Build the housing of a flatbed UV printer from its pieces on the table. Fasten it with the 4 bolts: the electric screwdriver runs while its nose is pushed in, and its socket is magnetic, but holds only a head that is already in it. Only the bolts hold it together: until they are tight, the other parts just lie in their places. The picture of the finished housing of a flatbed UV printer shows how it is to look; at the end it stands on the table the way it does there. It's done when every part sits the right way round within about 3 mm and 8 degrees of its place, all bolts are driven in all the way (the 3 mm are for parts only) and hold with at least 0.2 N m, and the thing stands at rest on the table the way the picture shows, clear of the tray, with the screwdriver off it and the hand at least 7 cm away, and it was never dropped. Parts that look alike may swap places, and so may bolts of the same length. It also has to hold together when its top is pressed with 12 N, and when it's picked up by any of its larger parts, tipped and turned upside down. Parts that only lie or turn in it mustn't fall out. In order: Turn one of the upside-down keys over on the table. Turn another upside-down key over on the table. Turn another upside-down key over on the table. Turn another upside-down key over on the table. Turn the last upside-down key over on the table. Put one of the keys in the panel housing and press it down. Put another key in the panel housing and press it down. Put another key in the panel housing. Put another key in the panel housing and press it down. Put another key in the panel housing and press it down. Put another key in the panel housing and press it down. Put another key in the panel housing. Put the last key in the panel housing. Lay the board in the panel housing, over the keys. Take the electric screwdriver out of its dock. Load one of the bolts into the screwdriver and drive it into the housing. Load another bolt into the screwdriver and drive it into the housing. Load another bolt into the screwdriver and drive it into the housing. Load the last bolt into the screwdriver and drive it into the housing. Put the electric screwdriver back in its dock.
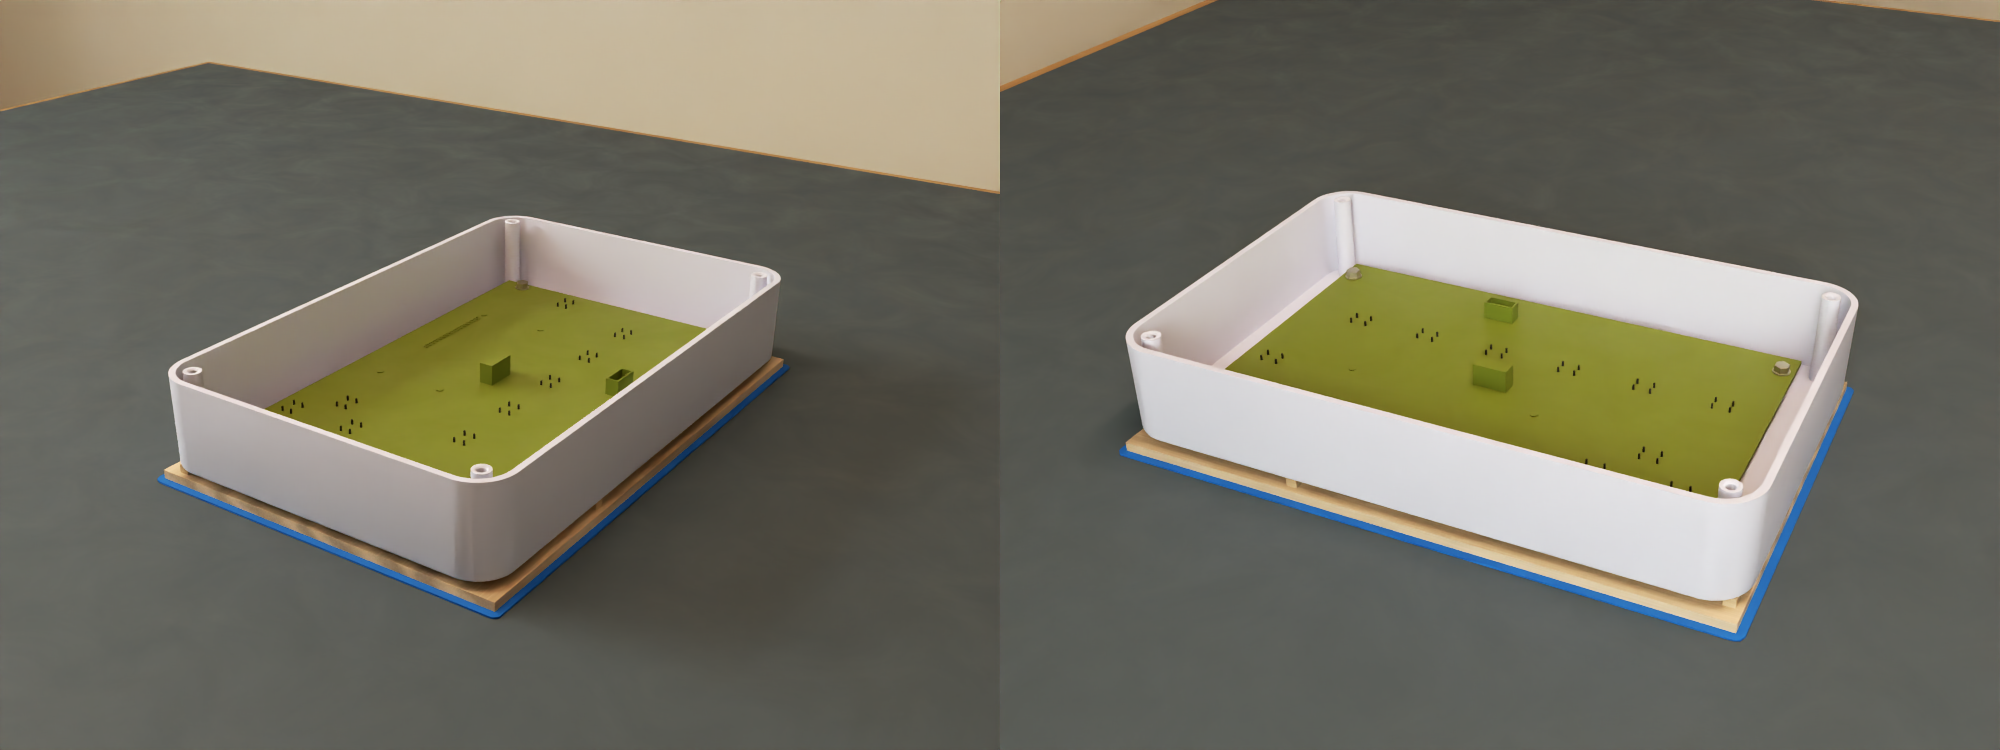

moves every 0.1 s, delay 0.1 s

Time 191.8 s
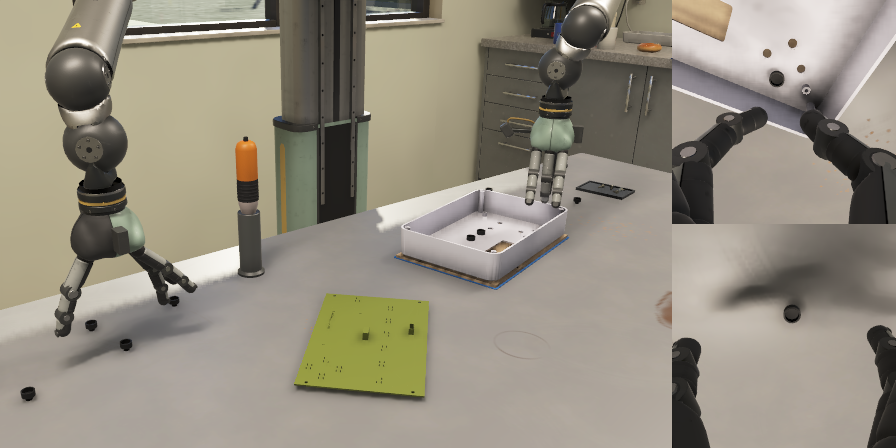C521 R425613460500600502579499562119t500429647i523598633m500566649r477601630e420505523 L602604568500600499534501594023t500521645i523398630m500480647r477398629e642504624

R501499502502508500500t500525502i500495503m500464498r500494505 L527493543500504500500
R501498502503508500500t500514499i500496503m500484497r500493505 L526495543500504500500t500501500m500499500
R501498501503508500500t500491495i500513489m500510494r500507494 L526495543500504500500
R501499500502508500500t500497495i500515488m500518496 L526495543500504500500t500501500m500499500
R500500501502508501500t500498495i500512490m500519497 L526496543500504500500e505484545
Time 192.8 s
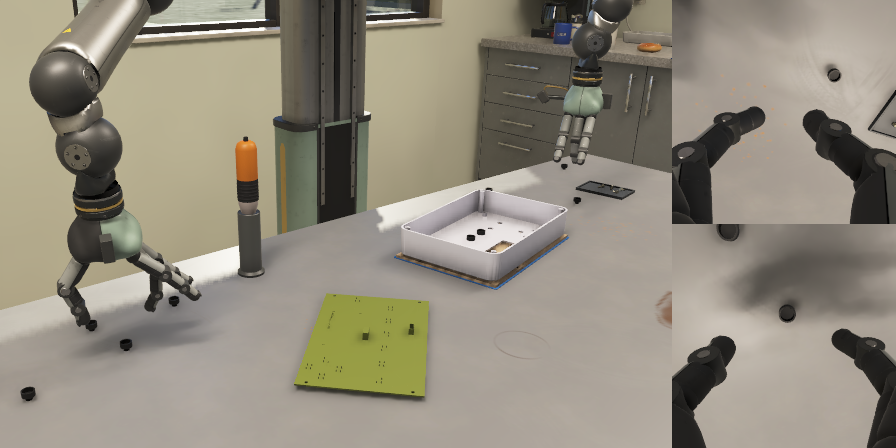C521 R426613460501599511594495534072t500454645i523600632m500543647r477602629e430509517 L632597613500600499548500588027t500523645i523398630m500478647r477398629e650489675

R501499501502508501500t500505500m500495500 L524496539501503500500
R500499500502508501500m500495500e523498487 L520497531500502500500
R501500500503508501500t500505500m500495500 L514497522500502500500
R499498496501508502500t500507500m500495500e525495485 L509498514
R498498496501508502500t500509500m500495500e514496490
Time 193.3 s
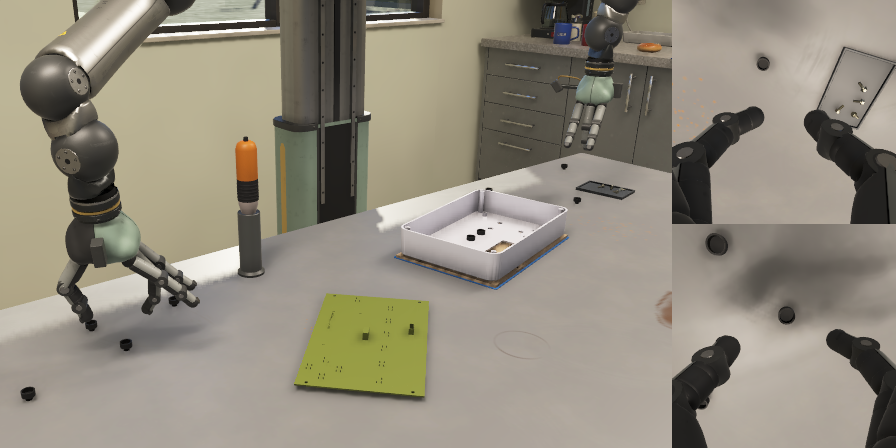C521 R426613460502599516598495519062t500458645i523600632m500538647r477602629e441508511 L643595631500600500553500585029t500524645i523398630m500478647r477398629e645481692

R499500503503508501500t500511500m500493500
R504502509505508500500t500510500m500491500e502498499
R502502503503507501500t500505500m500489500e495503504
R500506501502505502500t500506500m500495500
R501511501501503501500t500505500m500495500e500507504
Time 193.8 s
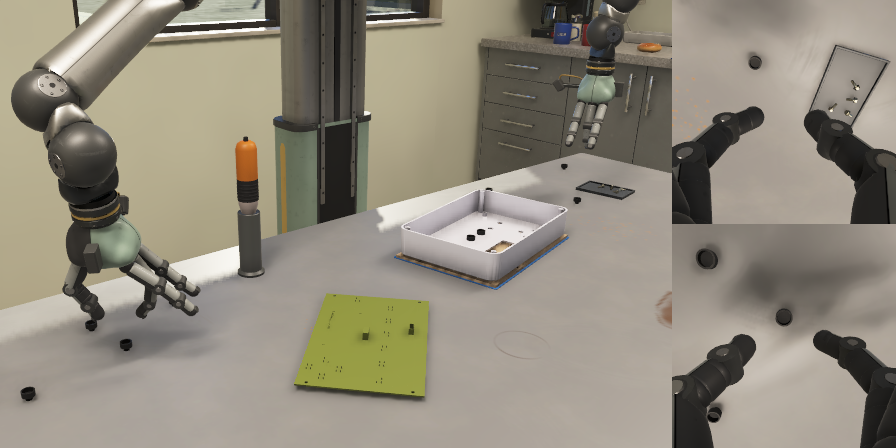C521 R426614460502598520600497504040t500470645i523600632m500528647r477602629e444507509 L644595633500600500553500585029t500524645i523398630m500478647r477398629e645481694

R501514501t500508498i500502498m500491497r500499501
R498512501t500514495i500499501m500480493r500495504e499510506
R499505501t500501500i500504496m500501501r500501500
Ri500504496
L500500501
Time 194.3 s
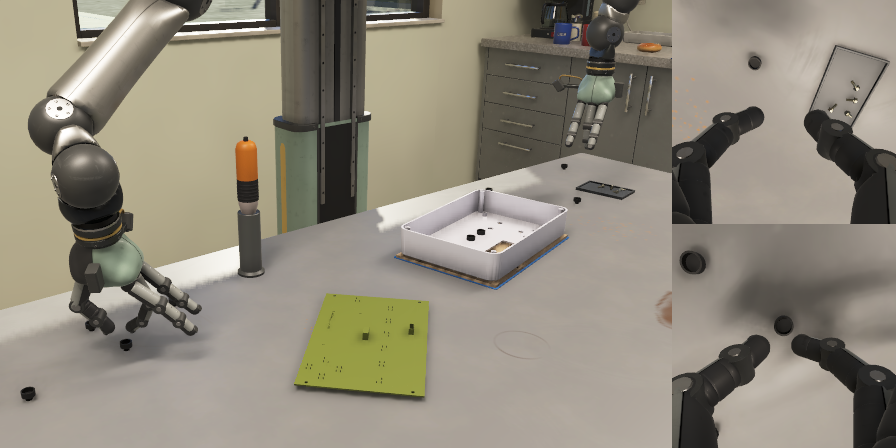C521 R426620460502598521600498501018t500480643i523599632m500516645r477601630e444511511 L644595633500600500553500585029t500524645i523398630m500478647r477398629e645481694

R500499501i500504496m500504501
Ri500504496
hold
hold
hold
Ri500504496
hold
hold
Ri500504496
hold
hold
Ri500504496
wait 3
Ri500506494
hold
Ri500504496
Ri500504496
hold
Ri500504496
hold
hold
R500501502
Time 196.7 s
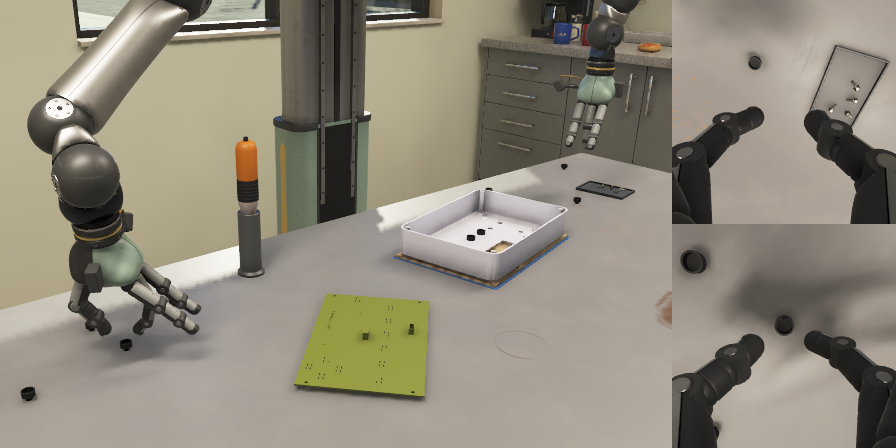C521 R426620460502598521600498501029t500476645i523598633m500523647r477603629e444511511 L644596633500600500553500585029t500524645i523398630m500478647r477398629e645481693

R500506504i500504496e499508505
R500511506t500501500m500499500
R500511505t500503499i500503497m500494498r500497503e500512507
R501509503i500501499r500494505
R500506502t500503499i500500499r500494505
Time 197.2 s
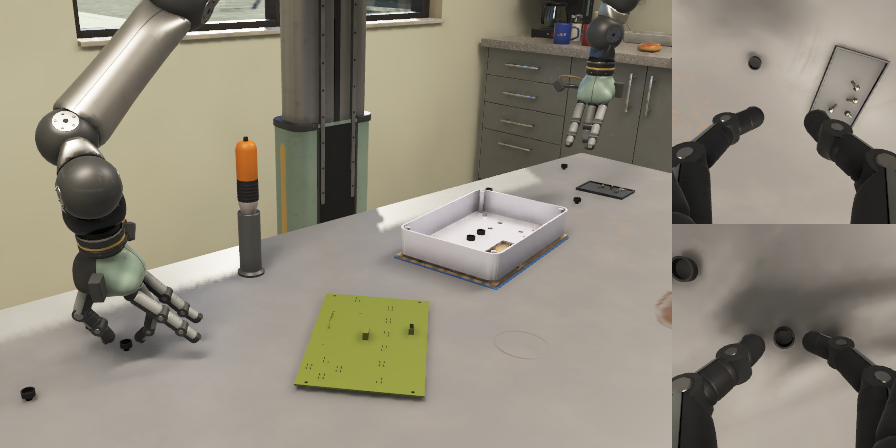C521 R426625461502598521600498501023t500478644i523597634m500519645r477600631e443515513 L644596633500600500553500585029t500524645i523398630m500478647r477398629e645481694

R500504501i500500499e501506504
R500502501t500502500i500501499m500499500r500495503
Ri500502498m500499500r500495503
Ri500503498m500499500r500495503
Rt500501500m500499500
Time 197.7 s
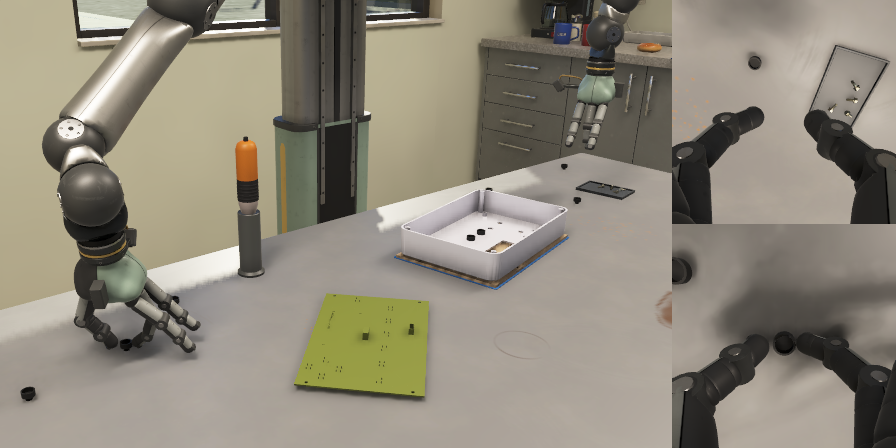C521 R427626462502598521600498501019t500480644i523593637m500517645r477593636e444517515 L644596633500600500553500585029t500524645i523398630m500478647r477398629e645481694

Rt500501500m500498500
Rt500501500r500499501
Rt500501500
Rt500502500m500499500
hold
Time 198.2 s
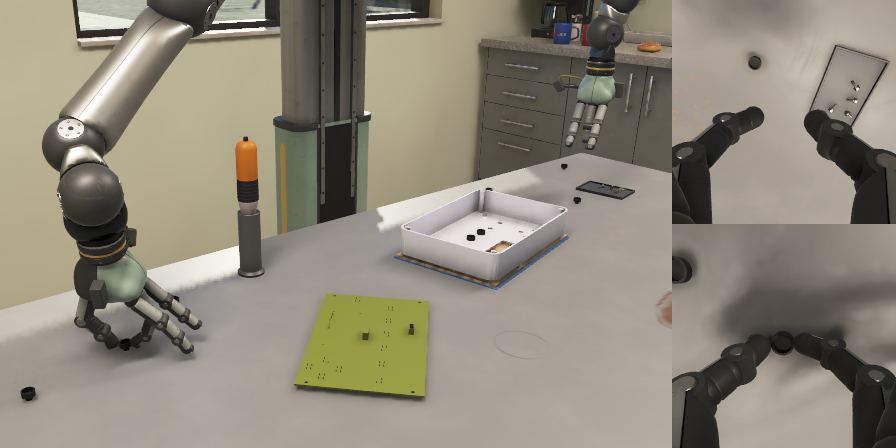C521 R427626461502598521600498501016t500481644i523596635m500515645r477591638e444517514 L644596633500600500553500585029t500524645i523398630m500478647r477398629e645481693

Rm500499500
Rm500498500
Rt500501500
hold
Rt500502500
hold
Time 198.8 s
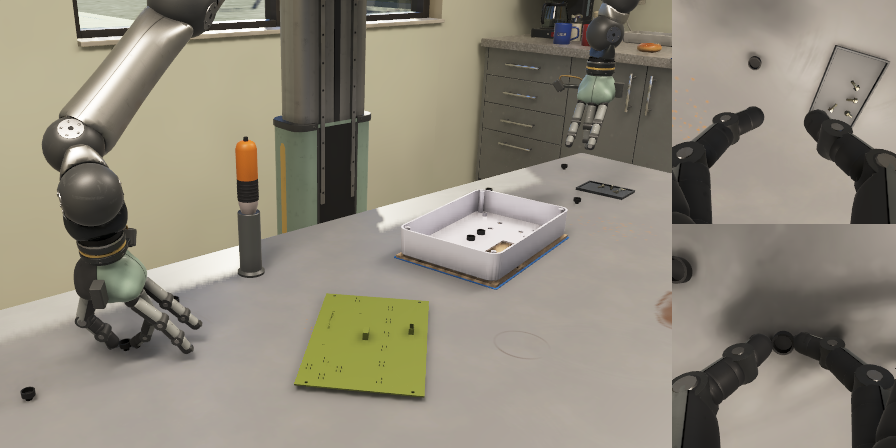C521 R427626461502598521600498501015t500482644i523596635m500515645r477591638e444517514 L644596633500600500553500585029t500524645i523398630m500478647r477398629e645481693

Rm500498500
hold
Rm500497499
Rt500502500m500496499
hold
